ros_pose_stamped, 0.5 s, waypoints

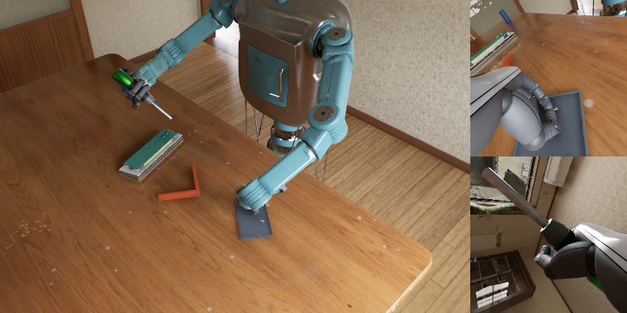R 678 -42 308, 89 42 -17, -15 63 76, 0, tips 35 64 103, 20 38 67, 6 38 67. L 492 289 -2, -24 3 -97, 14 99 0, 0, tips 18 -38 105, 20 -51 107, 6 -43 66. Base. Camera 1180 998 1044, -51 -57 -64, -74 67 -1
right_pose: {position: {x: 0.6781, y: -0.0416, z: 0.3080}, orientation: {x: 0.167, y: 0.747, z: 0.396, w: 0.507}}
right_gripper: {position: 0.0000}
right_thumb: {thumb_x: 0.0350, thumb_y: 0.0639, thumb_z: 0.1027}
right_index: {index_x: 0.0198, index_y: 0.0380, index_z: 0.0673}
right_middle: {middle_x: 0.0055, middle_y: 0.0376, middle_z: 0.0665}
left_pose: {position: {x: 0.4924, y: 0.2887, z: -0.0025}, orientation: {x: -0.067, y: -0.990, z: -0.008, w: 0.122}}
left_gripper: {position: 0.0000}
left_thumb: {thumb_x: 0.0180, thumb_y: -0.0383, thumb_z: 0.1052}
left_index: {index_x: 0.0197, index_y: -0.0512, index_z: 0.1069}
left_middle: {middle_x: 0.0064, middle_y: -0.0434, middle_z: 0.0656}
base: {forward: 0.0000, left: 0.0000, turn_left: 0.000}

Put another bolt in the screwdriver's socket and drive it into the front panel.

right_pose: {position: {x: 0.6783, y: -0.0408, z: 0.3076}, orientation: {x: 0.167, y: 0.749, z: 0.395, w: 0.505}}
right_thumb: {thumb_x: 0.0345, thumb_y: 0.0652, thumb_z: 0.1019}
right_index: {index_x: 0.0211, index_y: 0.0477, index_z: 0.0573}
right_middle: {middle_x: 0.0054, middle_y: 0.0447, middle_z: 0.0579}
left_pose: {position: {x: 0.4924, y: 0.2887, z: -0.0045}, orientation: {x: -0.067, y: -0.990, z: -0.009, w: 0.122}}
left_thumb: {thumb_x: 0.0179, thumb_y: -0.0415, thumb_z: 0.1039}
left_index: {index_x: 0.0201, index_y: -0.0485, index_z: 0.1057}
left_middle: {middle_x: 0.0064, middle_y: -0.0444, middle_z: 0.0626}
base: {forward: 0.0002, left: -0.0002, turn_left: 0.000}
